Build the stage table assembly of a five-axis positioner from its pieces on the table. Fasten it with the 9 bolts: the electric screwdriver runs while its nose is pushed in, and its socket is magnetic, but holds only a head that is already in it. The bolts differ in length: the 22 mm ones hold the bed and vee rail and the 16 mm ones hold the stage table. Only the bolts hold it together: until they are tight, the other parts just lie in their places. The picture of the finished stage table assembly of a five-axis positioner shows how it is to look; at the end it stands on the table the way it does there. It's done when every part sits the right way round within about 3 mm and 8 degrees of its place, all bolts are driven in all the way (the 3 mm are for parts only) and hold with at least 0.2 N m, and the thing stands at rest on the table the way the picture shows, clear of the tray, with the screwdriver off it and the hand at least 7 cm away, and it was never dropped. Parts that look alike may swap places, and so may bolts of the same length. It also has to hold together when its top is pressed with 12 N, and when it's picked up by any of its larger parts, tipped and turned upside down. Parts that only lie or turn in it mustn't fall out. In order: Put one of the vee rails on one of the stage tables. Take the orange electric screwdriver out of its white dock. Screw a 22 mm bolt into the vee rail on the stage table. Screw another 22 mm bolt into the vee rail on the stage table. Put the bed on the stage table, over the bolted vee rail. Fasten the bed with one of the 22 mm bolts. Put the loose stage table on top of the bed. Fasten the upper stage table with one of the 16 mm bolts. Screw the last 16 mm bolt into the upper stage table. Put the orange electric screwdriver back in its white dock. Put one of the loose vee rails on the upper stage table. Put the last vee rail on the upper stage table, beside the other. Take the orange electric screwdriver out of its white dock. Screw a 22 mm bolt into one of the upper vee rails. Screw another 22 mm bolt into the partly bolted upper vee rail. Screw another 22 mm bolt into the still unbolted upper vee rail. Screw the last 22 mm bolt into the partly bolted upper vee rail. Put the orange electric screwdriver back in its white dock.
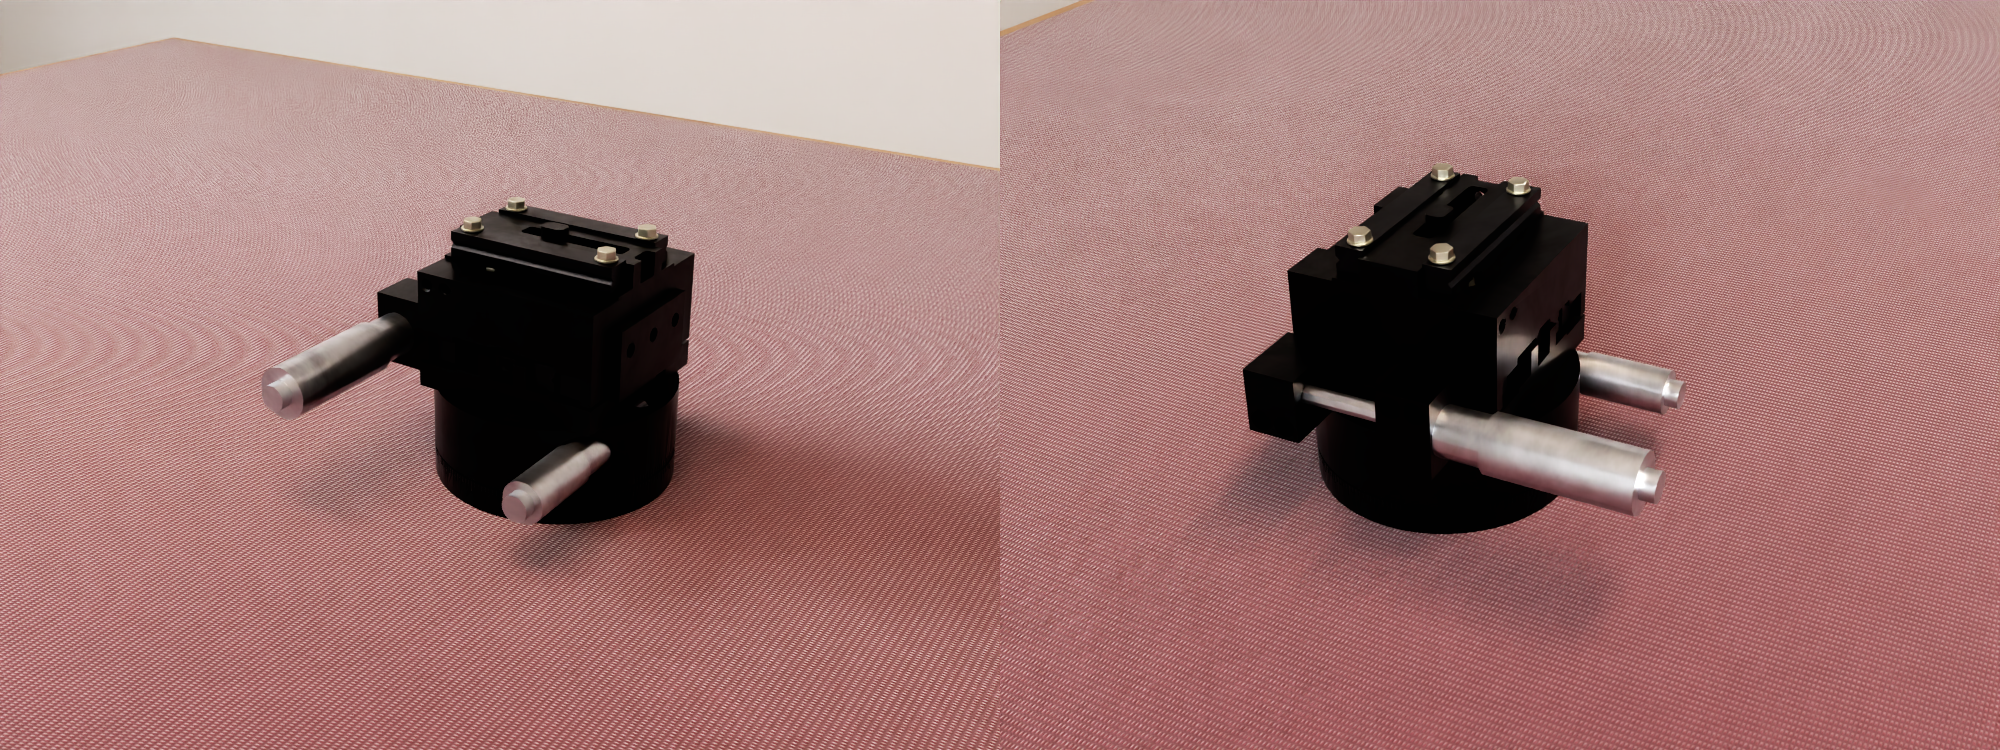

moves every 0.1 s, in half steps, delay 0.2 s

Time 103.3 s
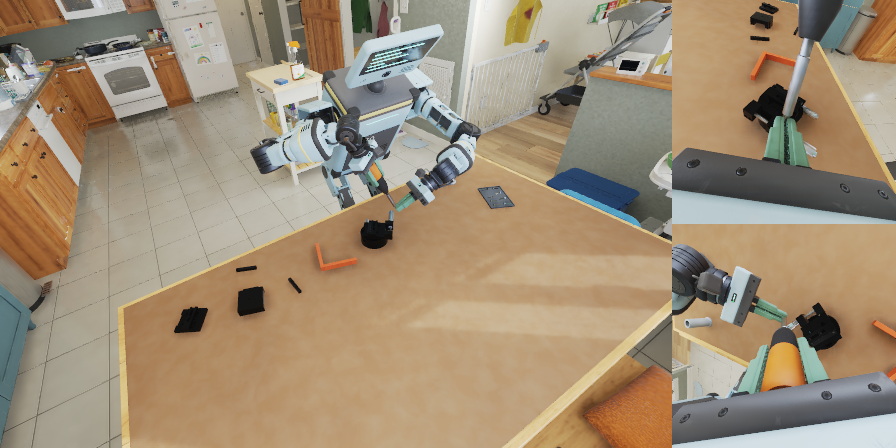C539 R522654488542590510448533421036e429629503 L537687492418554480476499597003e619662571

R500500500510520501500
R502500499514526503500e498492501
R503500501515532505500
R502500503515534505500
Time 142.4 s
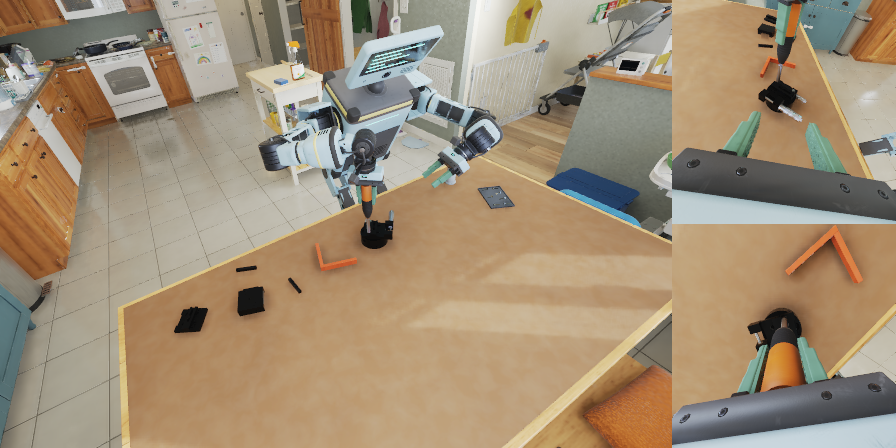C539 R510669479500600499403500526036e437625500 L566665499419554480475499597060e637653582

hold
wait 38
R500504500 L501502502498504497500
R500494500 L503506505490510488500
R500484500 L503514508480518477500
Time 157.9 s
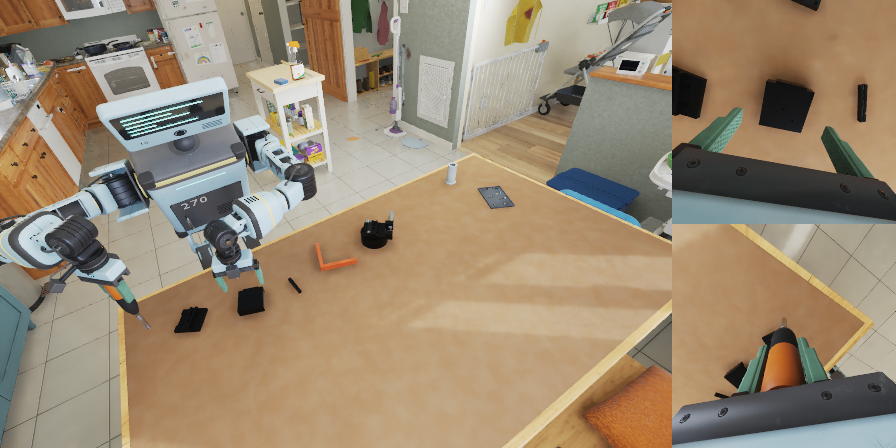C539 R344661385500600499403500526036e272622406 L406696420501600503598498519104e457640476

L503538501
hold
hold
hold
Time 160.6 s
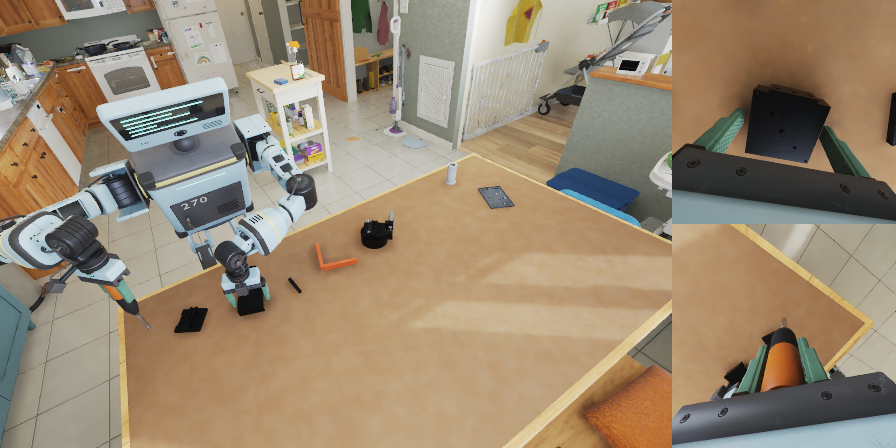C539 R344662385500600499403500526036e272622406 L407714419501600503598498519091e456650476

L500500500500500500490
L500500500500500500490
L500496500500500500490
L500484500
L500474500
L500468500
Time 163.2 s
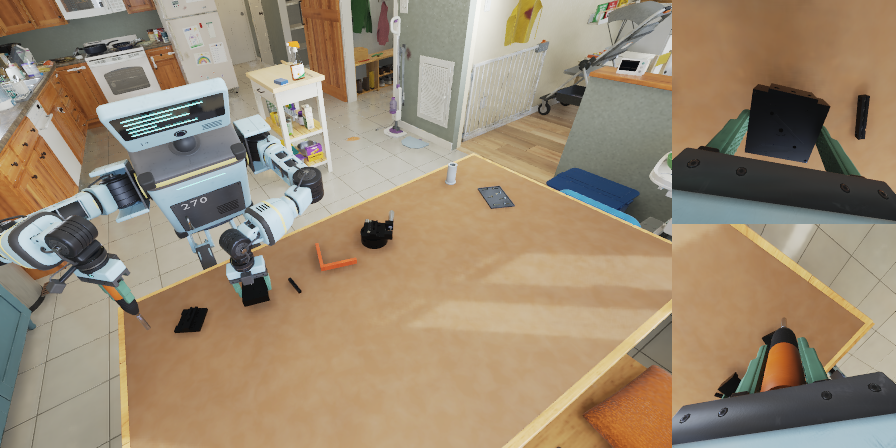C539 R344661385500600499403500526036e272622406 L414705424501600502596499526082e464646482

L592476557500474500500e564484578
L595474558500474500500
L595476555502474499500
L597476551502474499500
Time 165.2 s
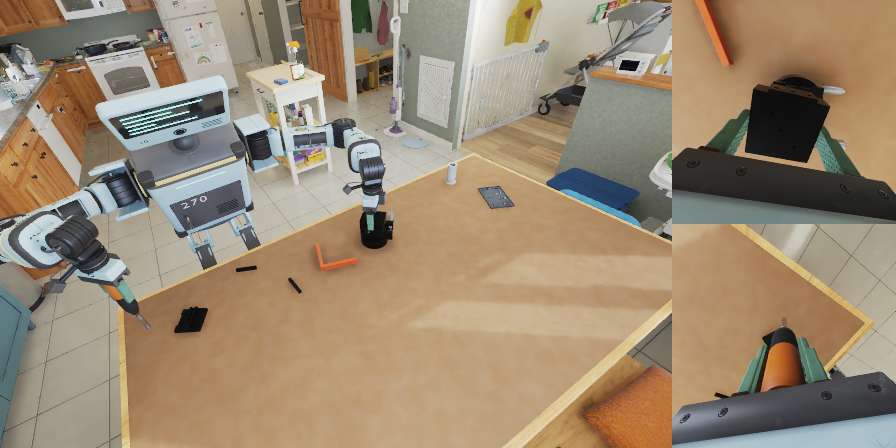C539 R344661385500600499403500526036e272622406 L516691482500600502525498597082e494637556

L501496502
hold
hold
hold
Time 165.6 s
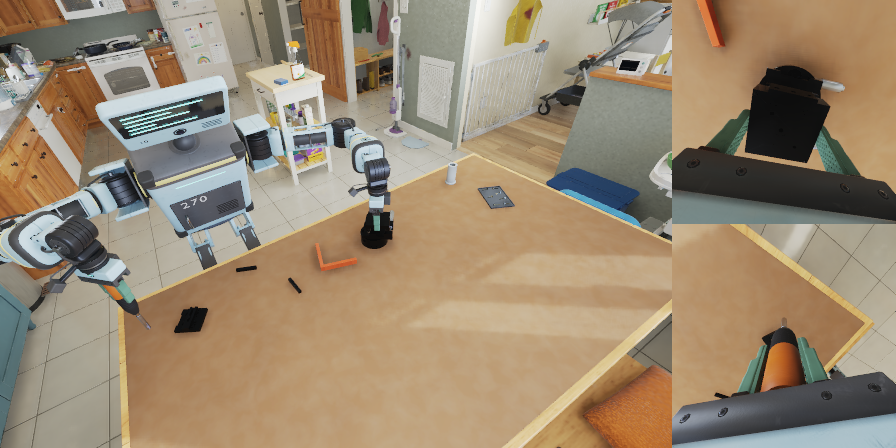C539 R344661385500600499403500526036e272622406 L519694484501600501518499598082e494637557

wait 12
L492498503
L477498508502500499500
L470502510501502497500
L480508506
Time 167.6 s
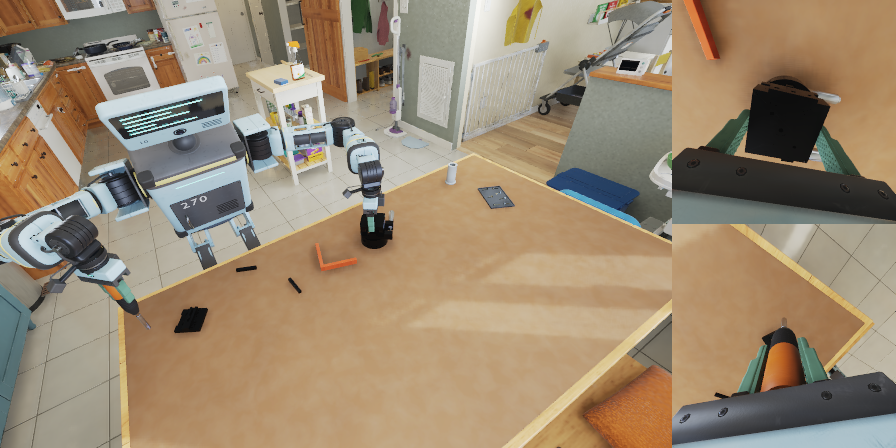C539 R344661385500600499403500526036e272622406 L514697486502600501519498598082e494638560

L500510500
L501508502
L501504502
L501500502
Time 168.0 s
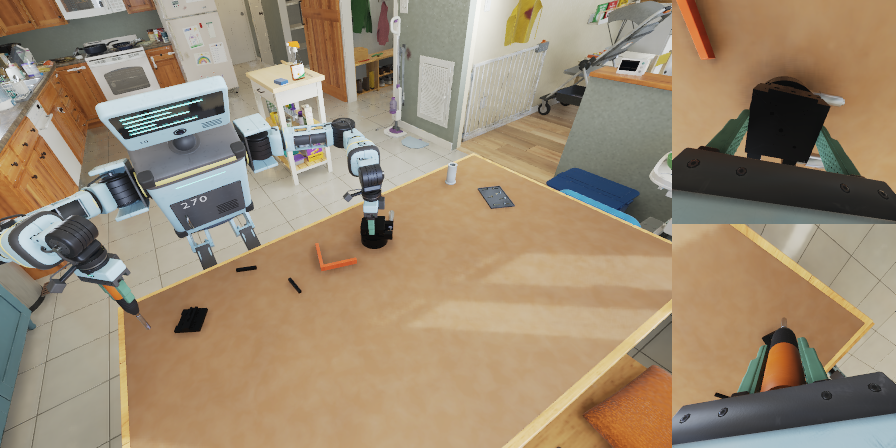C539 R344661385500600499403500526036e272622406 L514700486502600501519498598082e494639560

hold
hold
hold
hold
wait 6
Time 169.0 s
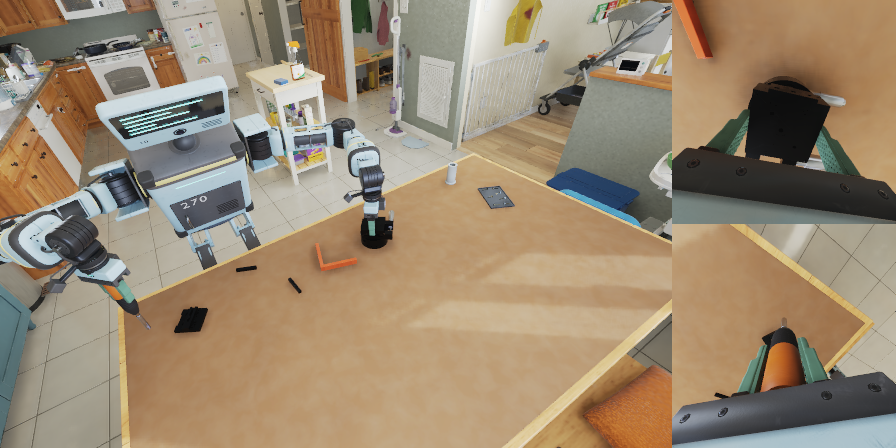C539 R344661385500600499403500526036e272622406 L515701486502600501519498598082e494639560

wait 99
L499498498
L499500498
L500502500
hold
hold
hold
hold
hold
hold
hold
hold
hold
hold
hold
hold
hold
hold
hold
hold
hold
hold
hold
hold
hold
hold
hold
hold
hold
hold
hold
hold
hold
hold
hold
hold
hold
hold
hold
hold
hold
hold
hold
hold
hold
hold
hold
hold
hold
hold
hold
hold
hold
hold
hold
R510496508500494500500
R524492518500482500500 L499500503502500499514
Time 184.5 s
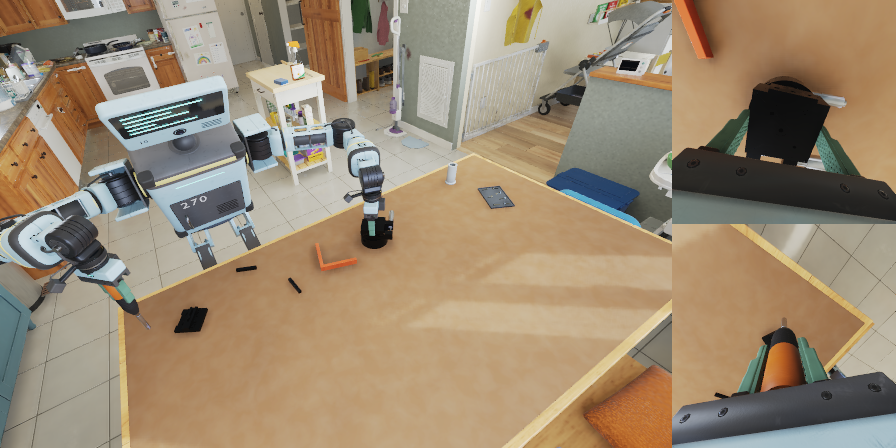C539 R344661385500600499403500526036e272622406 L514701486502600501519498598082e494639560

R539484532500472500500
R551478543500464500500
R561474551500458500500
R563472554500456500500
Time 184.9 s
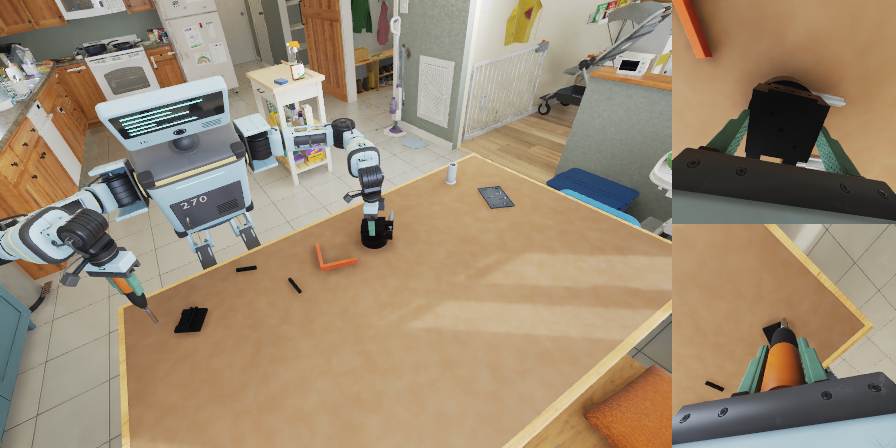C539 R351659390500600499401500511036e276621405 L514701486503600502519498598082e494639560

R562472553500456500500 L500500500
R559474548501456497500
R547480536501462497500e544484498
R530488524500470500500 L500500500500500500508
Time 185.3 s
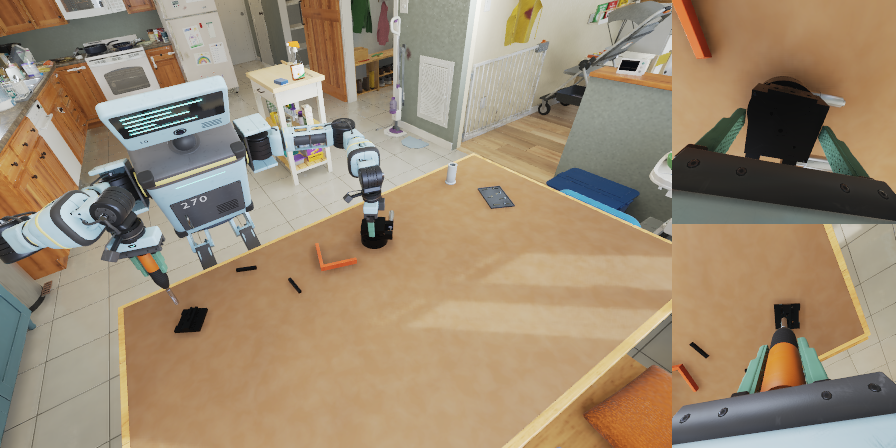C539 R365654402500600499403500477036e288617402 L514701486503600502519497598096e494639560

R515492512500482500500 L500484500
L500460500
L500446500
R500498500500500500500 L501446502
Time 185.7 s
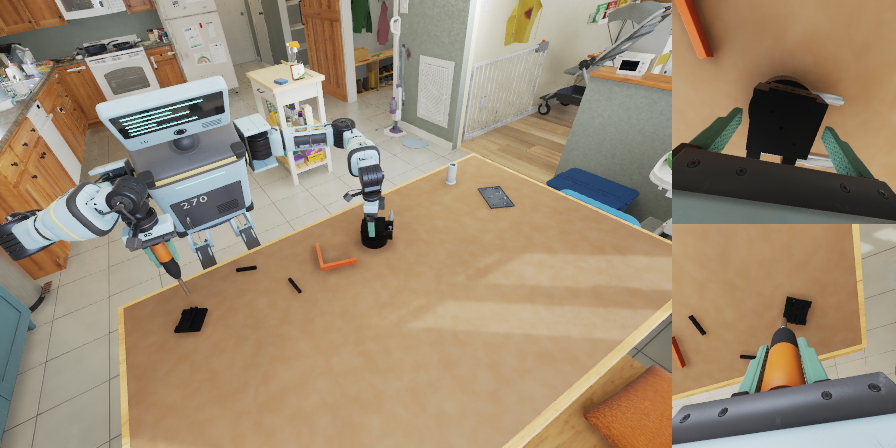C539 R371652406501600499409500459036e296615402 L515698486503600502519497598104e494639559

L501462502
R500498500
hold
hold
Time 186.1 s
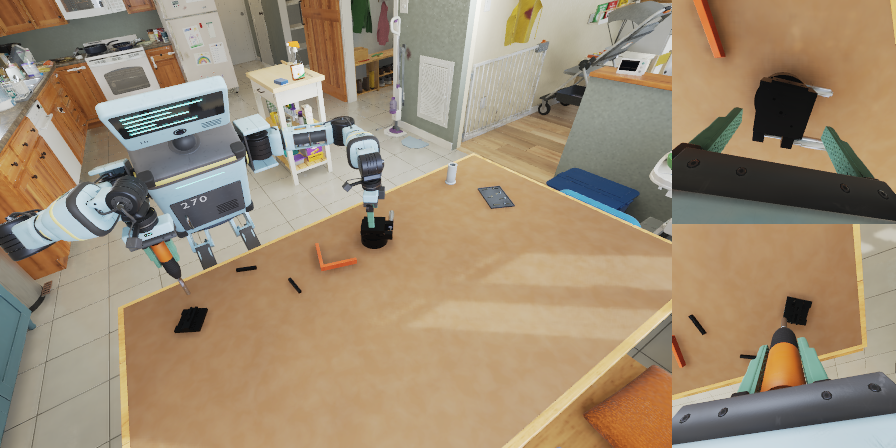C539 R371652406501600499409501459036e296615402 L515689486503600502519498598104e494637560

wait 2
B500502500
B500504500
B500506500
B500508500
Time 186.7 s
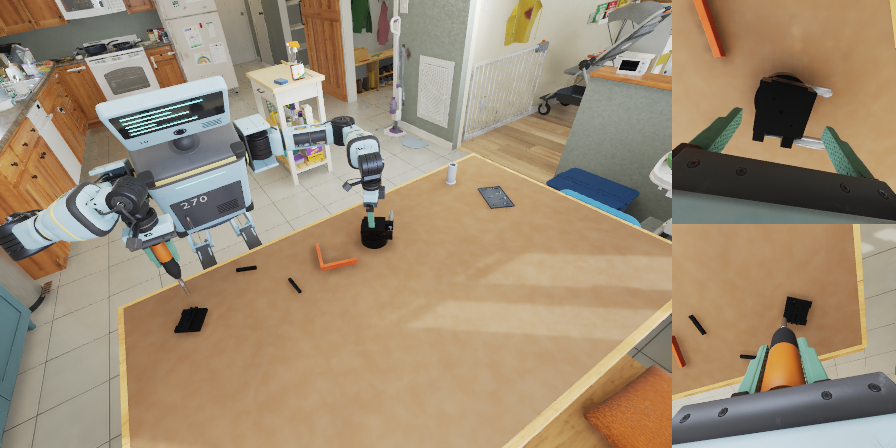C539 R371652406501600499409501459036e296615402 L515689486503600502519497598104e494637560

B500511500
B500513500
L501500502 B500515500
B500517500
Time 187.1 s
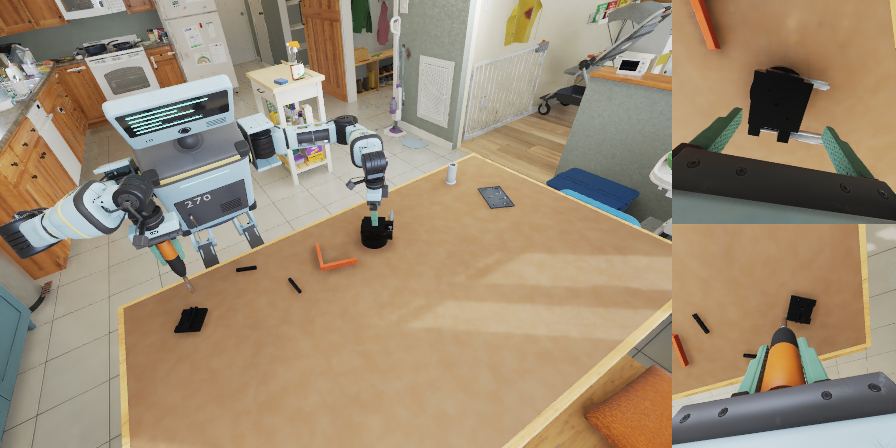C539 R374652408501600499409501459036e299615404 L518689488503600502519497598104e497637562

B500519500
B501521500
B501523500
B500525500
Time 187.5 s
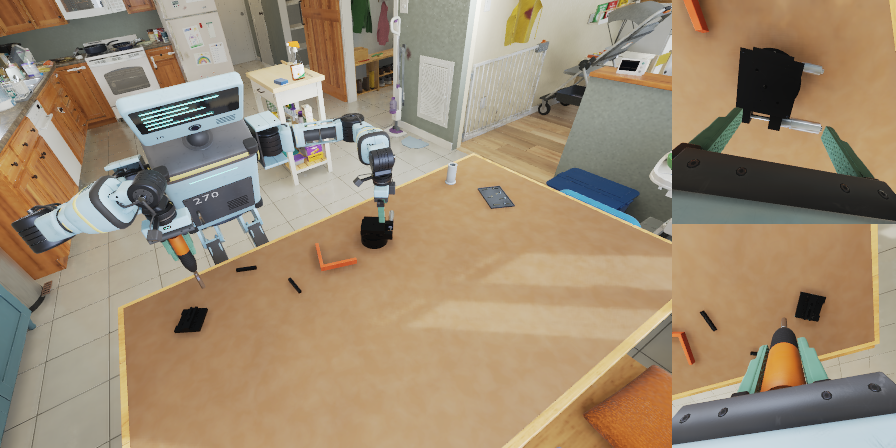C539 R381652412501600499409501459036e305615407 L525689492503600502519497598104e503637565

B500526500
B500528500
B500529500
B500531500
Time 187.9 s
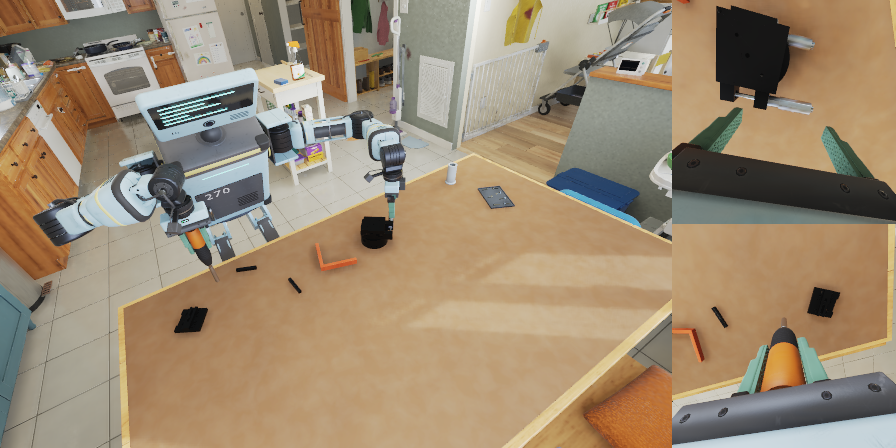C539 R391652418501600499409501459036e315615413 L535689498503600502519497598104e513637571

B501532500
B501534499
B500535499
B500536500
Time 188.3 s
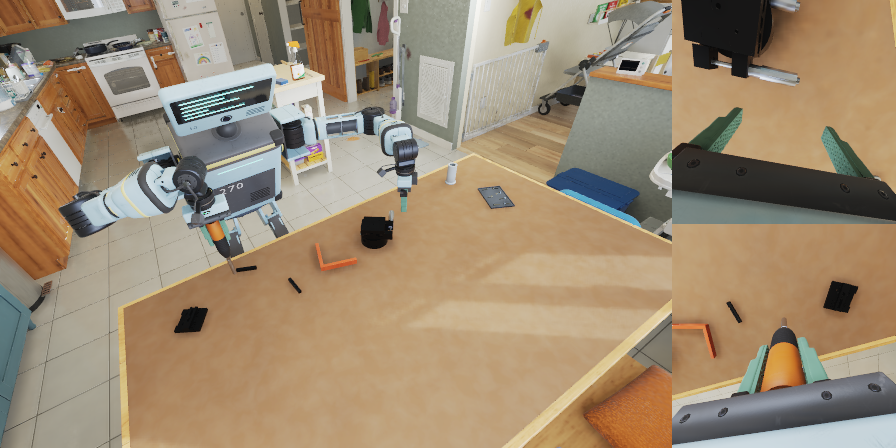C539 R403652424501600499409501459036e327615419 L547689504503600502519497598104e525637577

B500536501
B501537500
B501538500
B500539500
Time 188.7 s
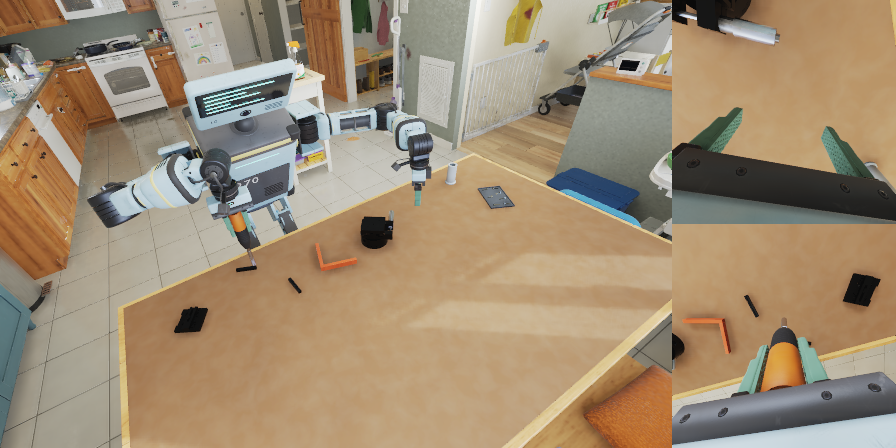C539 R417652433501600499409501459036e341615427 L561689512503600502519497598104e539637585

B500539500
B500540499
B501539500
B501540500
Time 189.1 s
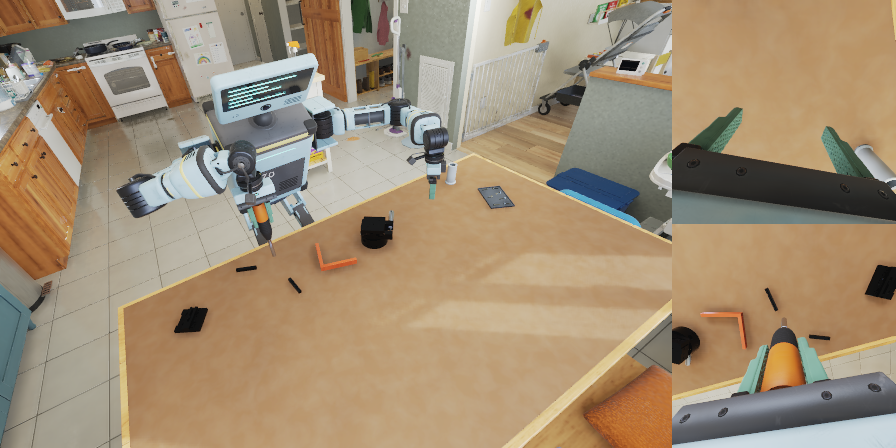C539 R432652441501600499409500459036e356615436 L577689521503600502519497598104e554637594

B500539500
B500539500
B500539500
B501538500
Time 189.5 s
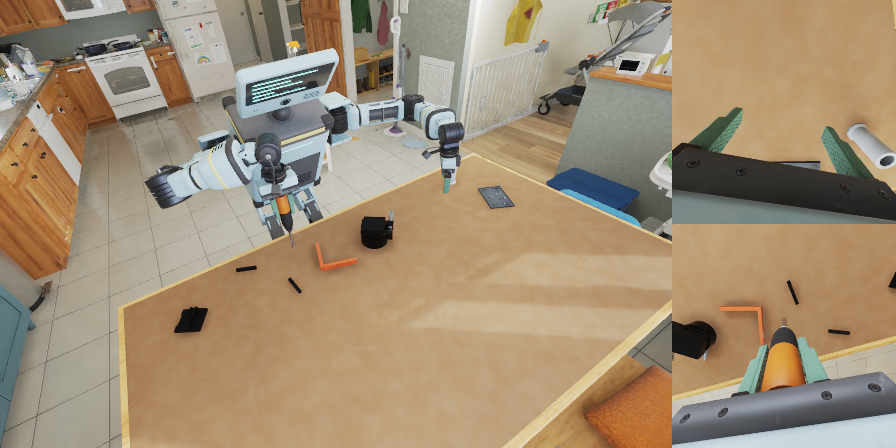C539 R448652449501600499409500459036e371615444 L592689529503600502519497598104e569637602

B501538500
B500537500
B500536499
B500535500
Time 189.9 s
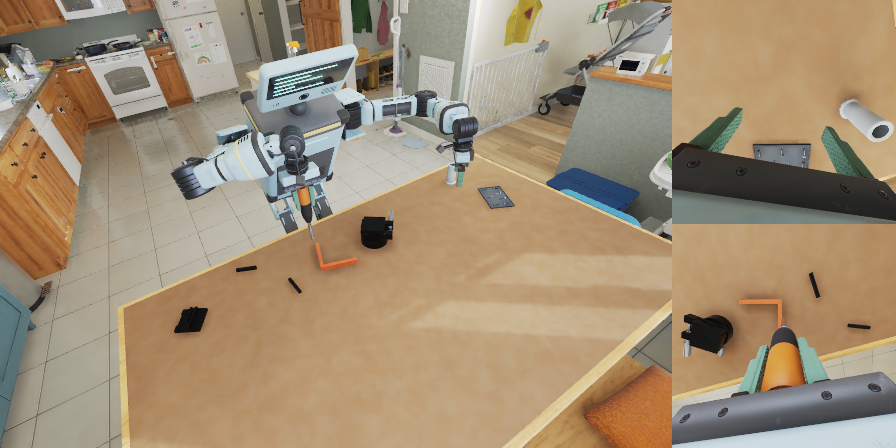C539 R463652458501600499409501459036e386615453 L607689537503600502519497598104e584637610

B501534500
B501533500
B500532500
B500530500
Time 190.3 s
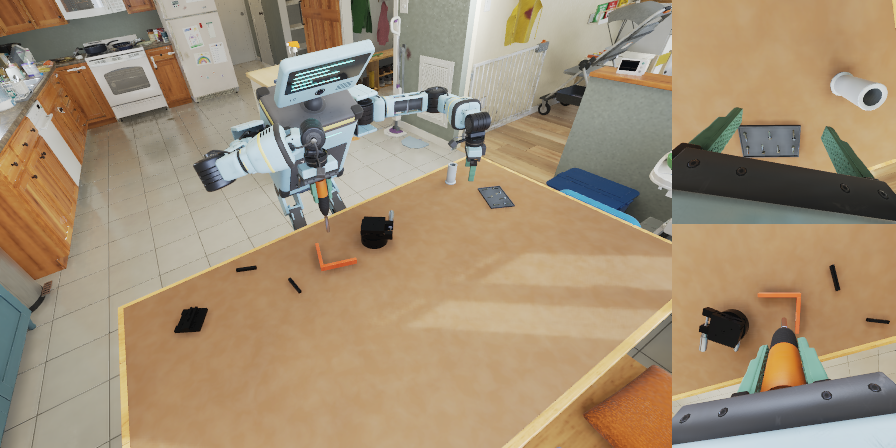C539 R476652465501600499409501459036e400615460 L620689545503600502519497598104e598637618

B500528500
B500527500
B500525500
B501523500
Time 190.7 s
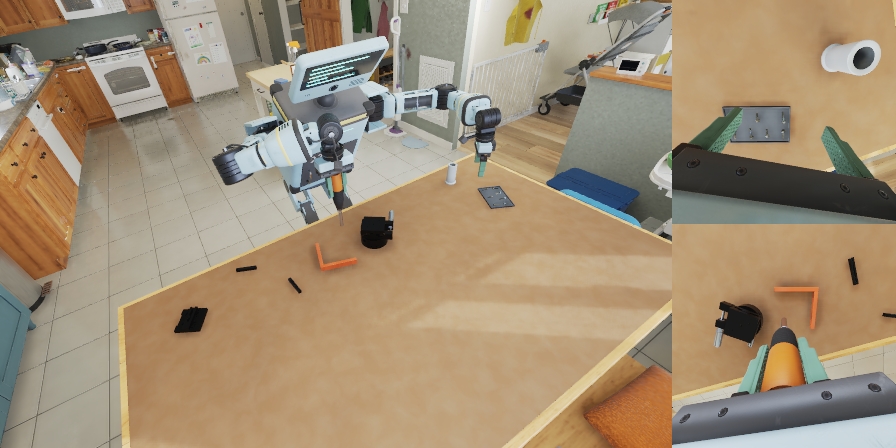C539 R487652472501600499409501459036e411615467 L632689551503600502519497598104e610637625

B501522500
B500520500
B500518500
B500516500
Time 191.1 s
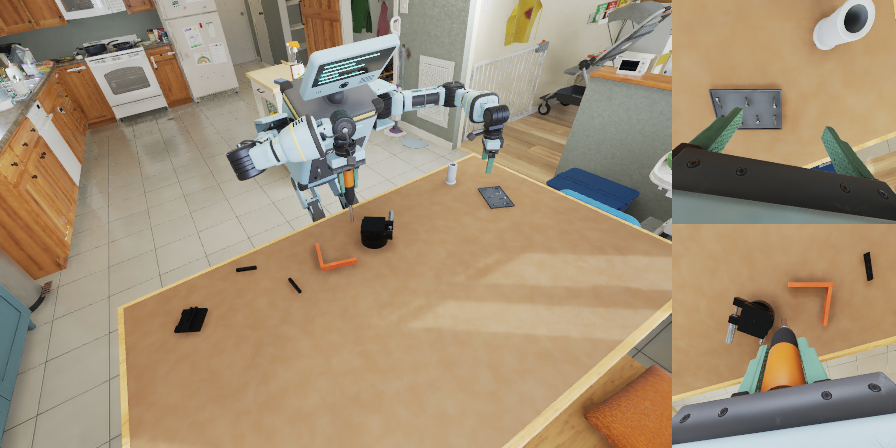C539 R497652477501600499409500459036e421615472 L641689556503600502519497598104e619637630

B500513500
B500511499
B500509500
B500507500
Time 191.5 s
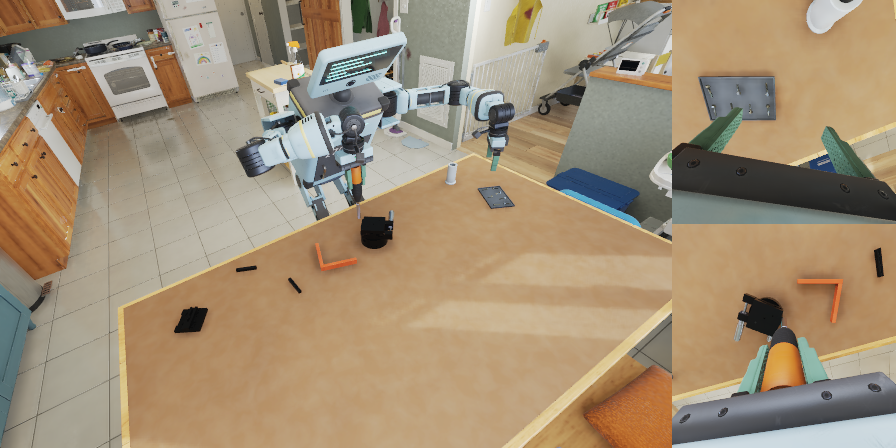C539 R502652480501600499409500459036e427615476 L647689560503600502519497598104e625637633

B500505500
hold
hold
hold
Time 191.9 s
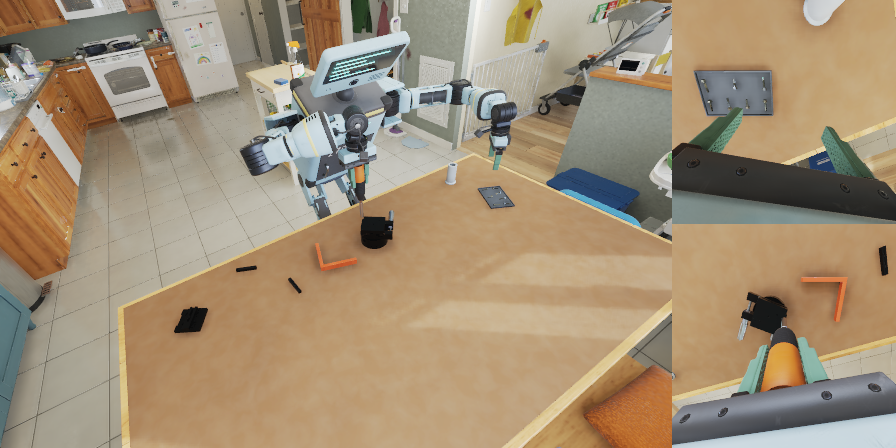C539 R505652481501600499409500459036e430615477 L649689561503600502519497598104e628637635

hold
hold
hold
hold
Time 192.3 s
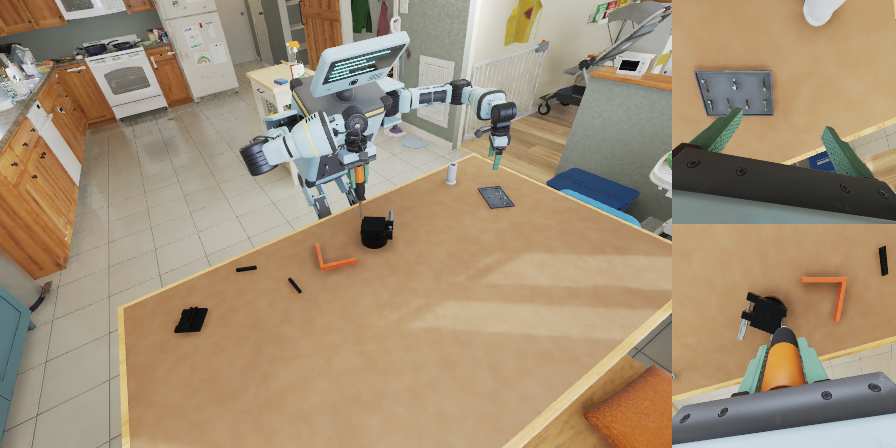C539 R504652481501600499409501459036e430615477 L649689561503600502519497598104e628637635

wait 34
L500502496
L495508474500494500500
L494516449500490500500
L491526427500488500500
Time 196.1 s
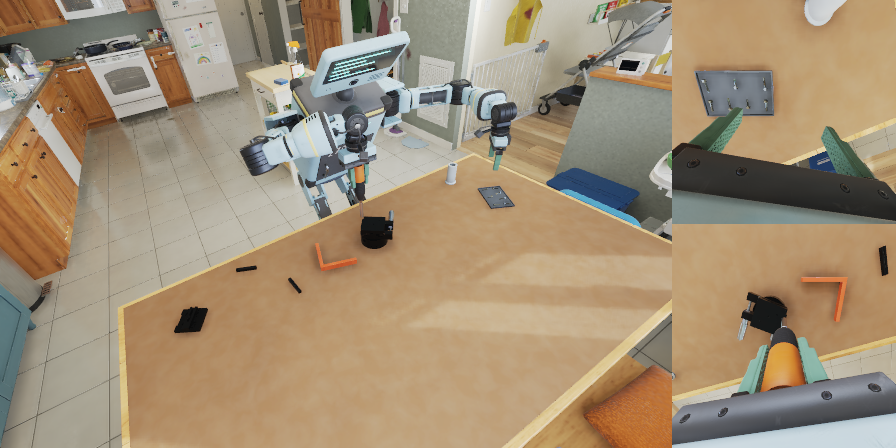C539 R504652481501600499409500459036e430615477 L649689560503600502518497598104e628637634

L491534416498484501460
L489540409498482501460
L489544409500482500460
L490550414500484500460
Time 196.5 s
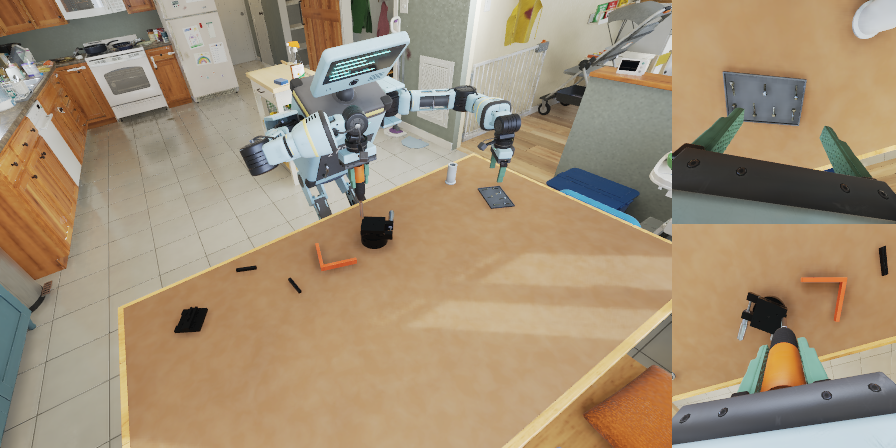C539 R504652481501600499409500459036e430615477 L647695543502600502508498600093e629639621

L491552427497486499460e484518427
L494550449497488499460
L496538472499490498500
L497522488
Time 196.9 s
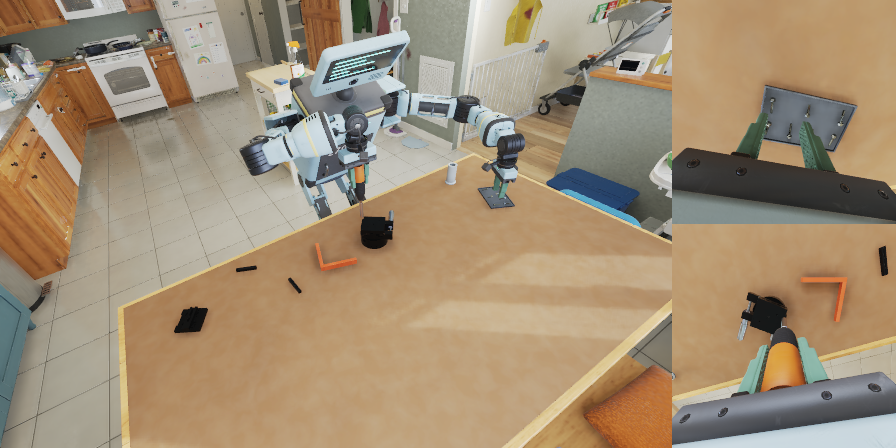C539 R505652481501600499409500459036e430615477 L645706525501600502496498600035e627644601

L500504496
hold
hold
hold
hold
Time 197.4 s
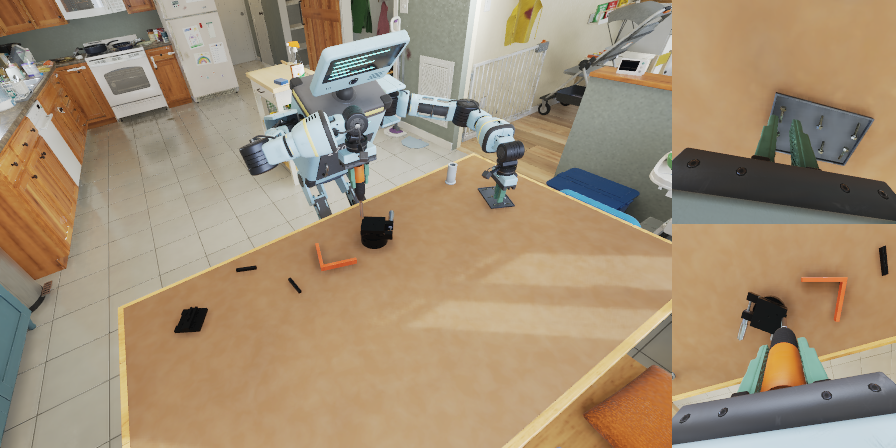C539 R504652481501600499409500459036e430615477 L644710523501600502492498600017e625646597

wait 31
L500500500500500500493
R515494505503500491500 L502508499498498501500
R535492511506500477500 L502518496498496501500
R556490514509500463500 L501522497500496500500
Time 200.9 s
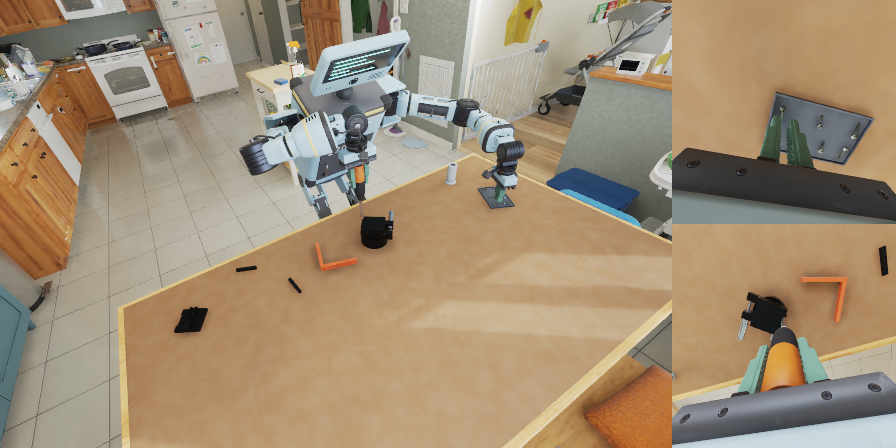C539 R505652482502600500409501459036e430615477 L644710523501600502492498600009e625646597

R571488518510500453500 L502520499
R567494519510500456500 L500514500
R550504515509500466500 L498508501
R527506509506502480500 L499506503
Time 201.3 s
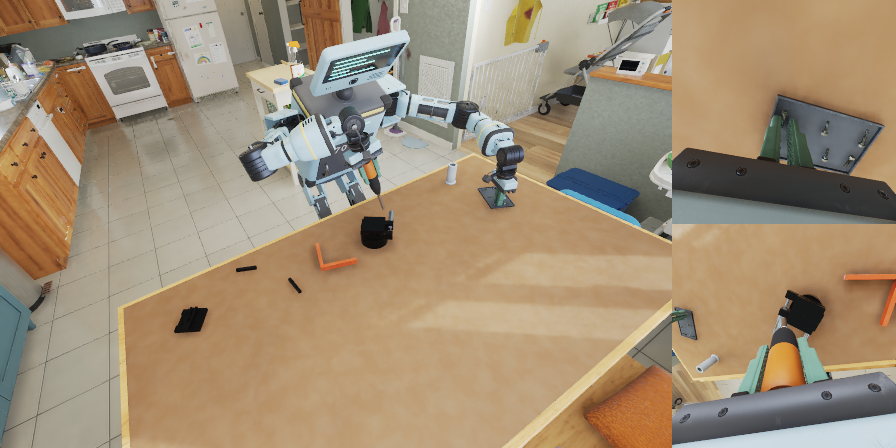C539 R518650485530595506414530460036e428619477 L645715522501600502490499599009e624648596

L499508503
L499510503
R503498501 L499510503501500502491
hold
